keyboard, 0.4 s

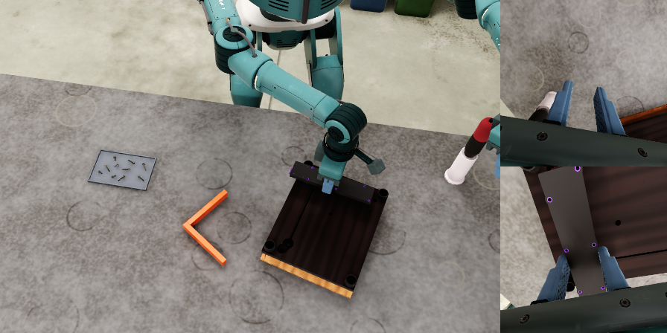R 184 971 588, 0 100 1, -39 0 -92, 39. L 511 842 540, 15 97 -20, -81 1 -59, 29. Base. Camera 1830, 0 84 54, 100 0 0

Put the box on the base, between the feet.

R> d11 f27 w1 e2 x18
